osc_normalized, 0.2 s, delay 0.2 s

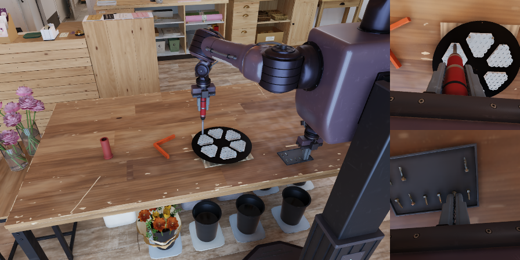R 356 -155 775, 0 0 -100, 2 -100 0, 2. L 607 303 966, 0 0 -100, 0 -100 0, 29. Base. Camera -520 563 1644, 80 -16 -58, -20 -98 -1

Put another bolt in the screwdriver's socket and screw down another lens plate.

[0.000, 0.000, 0.000, 0.000, 0.000, 0.000, 1.00, -0.006, -0.006, 0.000, 0.000, 0.000, 0.000, 0.99, 0.000, 0.000, 0.000]
